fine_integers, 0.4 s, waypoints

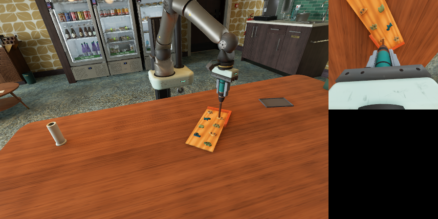R 586 163 161, -1 1 -100, -94 -33 0, 33. Base. Camera 1218 -241 522, -84 15 -53, 22 97 -8
58601,16329,16129,-25527,18177,231,3276,0,0,0

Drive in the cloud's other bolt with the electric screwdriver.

58584,16338,15247,-25533,18170,285,2276,0,3,0
